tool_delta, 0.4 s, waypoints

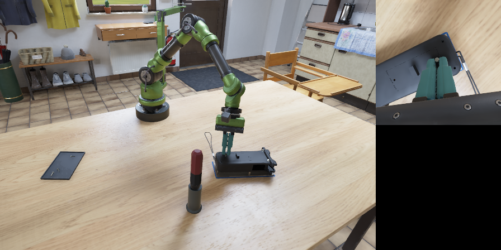R 150 504 667, -6 94 -34, -98 0 19, 6. Camera 584, 2 52 86, 100 -3 0

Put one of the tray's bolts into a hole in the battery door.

R498500504500500500494
